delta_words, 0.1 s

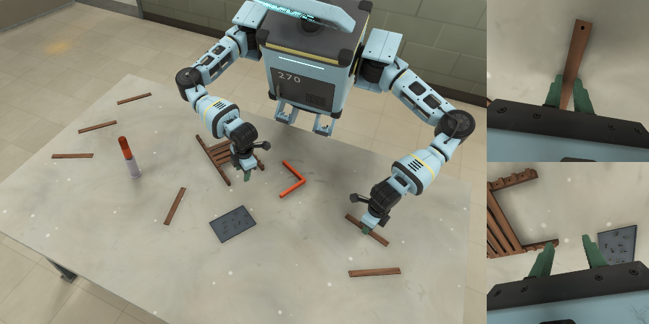R -2 1009 802, -2 100 5, 49 6 -87, 49. L 447 1103 620, 0 100 0, 70 0 72, 20. Base. Camera 1118, 0 76 65, 100 0 0

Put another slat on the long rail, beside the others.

R right 5 up 5 near 1 tipnear 2 cw 1 tipright 4 close 4 L left 2 up 14 away 1 close 20
